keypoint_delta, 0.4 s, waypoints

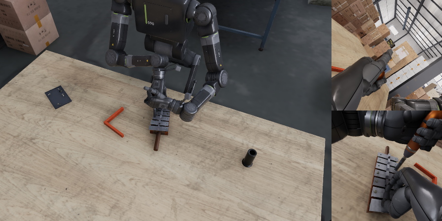R -2 1036 902, 24 97 -10, -38 0 -93, 0, tips 18 39 106, 19 50 107, 6 45 64, -10 42 57, -22 41 52. L -73 869 865, -51 -19 84, 84 11 54, 0, tips 68 -94 79, 22 -32 70, 5 -30 61, -11 -28 58, -29 -50 72. Base. Camera 1083, 1 77 64, 100 -1 0

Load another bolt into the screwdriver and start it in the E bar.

R500504500t501503498i501497498m500500500r499500500l500500500 L501506500500497499500497499t496498501i500497494m500497497r500498496l500500499 B500500500
